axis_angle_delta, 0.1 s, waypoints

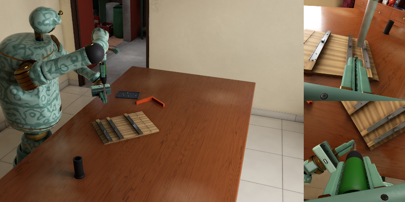R 400 41 273, 2 0 -100, 0 -100 0, 34. L 398 52 102, 25 -93 -27, -97 -26 0, 2. Base. Camera 504 -1623 937, 9 89 -45, 100 -10 1

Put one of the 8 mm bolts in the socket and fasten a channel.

right position: -0.1 -0.1 -0.8; rotation: -0.31 -0.94 0.12 0.3; gripper: 0.0
left position: 0.0 0.0 0.0; rotation: 0.45 -0.89 0.08 0.4; gripper: 0.0
base: 0.0 0.0 0.0
